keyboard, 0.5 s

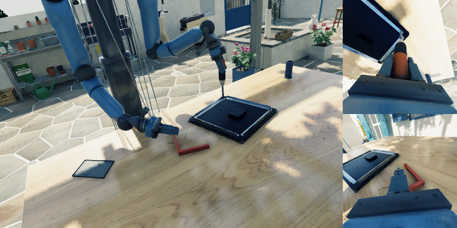R -63 507 752, 95 24 -18, -19 -1 -98, 2. L 213 389 1094, 29 95 -7, 31 -3 95, 39. Base. Camera 1342, -8 49 87, 99 16 0

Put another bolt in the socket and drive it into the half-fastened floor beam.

R> z2 L> a1 f7 x9
